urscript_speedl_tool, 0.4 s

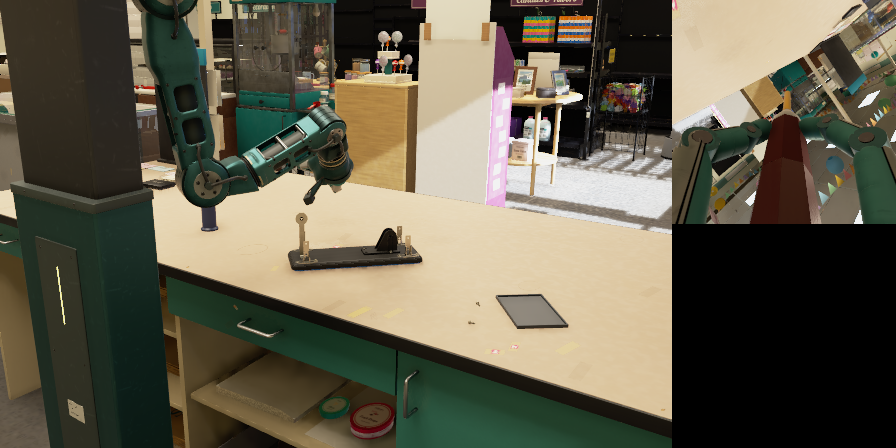R -33 323 1542, -18 28 94, -44 -88 18, 24, tips 0 -20 151, 20 12 151, -15 9 150. Base. Camera 543, 0 28 96, 100 1 0

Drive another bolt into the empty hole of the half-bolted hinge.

speedl(in_tool([0.049, 0.043, 0.010, 0.20, 0.47, -0.50]), a=5)
rq_move(240)
set_thumb([0.000, 0.000, 0.000])
set_index([0.000, 0.000, 0.000])
set_middle([0.000, 0.000, 0.000])
set_base([0.000, 0.000, 0.000])
